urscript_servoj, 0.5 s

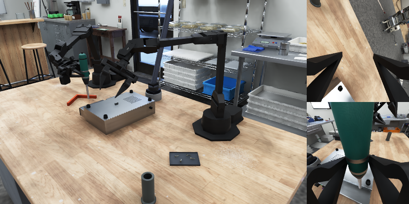R joints 28 22 84 74 76 77, 397 -71 235, -31 89 -32, 95 32 0, 37. L joints 41 2 93 -38 58 -65, 478 245 257, 70 9 -71, 64 -52 57, 61. Camera 943 953 587, -64 -65 -41, -71 71 -2
servoj([0.4971, 0.3796, 1.4735, 1.2920, 1.3278, 1.3518]) # right
rq_move(112) # right
servoj([0.7220, 0.0296, 1.6237, -0.6692, 1.0170, -1.1348]) # left
rq_move(18) # left

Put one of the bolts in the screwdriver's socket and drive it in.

rq_move(150) # right
servoj([0.5174, -0.0591, 1.7708, -0.5061, 1.0770, -0.8330]) # left
